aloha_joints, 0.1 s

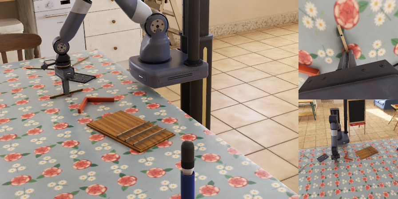R joints 11 53 94 0 33 -18, 483 -79 14, 0 0 -100, 13 -99 0, 5. Torso joints 499. Base. Camera 936 1789 773, -39 -83 -40, -90 44 -3
[0.184, 0.928, 1.643, -0.003, 0.573, -0.313, 0.04, 0.499, 0.000, 0.000, 0.000]

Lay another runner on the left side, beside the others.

[0.183, 0.922, 1.646, -0.003, 0.577, -0.312, 0.00, 0.499, 0.000, 0.000, 0.000]
